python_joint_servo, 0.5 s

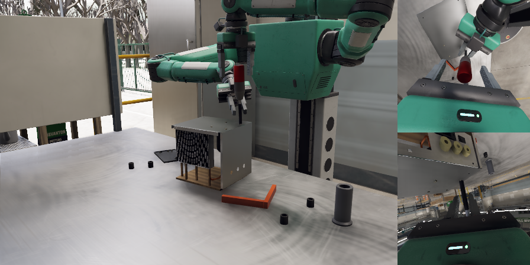R joints 79 26 -92 125 -153 52 -112, 502 108 233, 50 70 -51, -78 62 8, 24. L joints 109 33 -91 109 -72 94 147, 505 98 353, -1 -1 -100, -94 33 0, 86. Torso joints 618. Camera 1343 865 438, -64 -73 -24, -75 67 -3
right.servo_j([1.375, 0.452, -1.610, 2.175, -2.666, 0.910, -1.954])
right.gripper.move(0.024)
left.servo_j([1.903, 0.580, -1.580, 1.907, -1.249, 1.638, 2.569])
left.gripper.move(0.086)
torso.move(0.618)

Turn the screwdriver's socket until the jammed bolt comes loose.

right.servo_j([1.375, 0.450, -1.610, 2.174, -2.667, 0.916, -1.950])
right.gripper.move(0.000)
